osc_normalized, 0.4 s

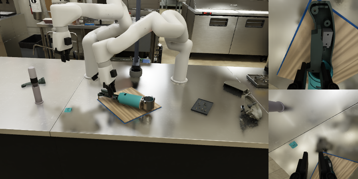R 365 -399 260, 0 1 -100, -87 50 0, 19. L 427 -125 93, 9 24 -97, -94 33 0, 24. Camera 1468 48 674, -88 -3 -48, -5 100 3

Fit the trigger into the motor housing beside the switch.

[0.000, 0.000, 0.000, 0.000, 0.000, 0.000, 0.57, 0.002, -0.001, -0.017, 0.001, 0.002, 0.004, 1.00]
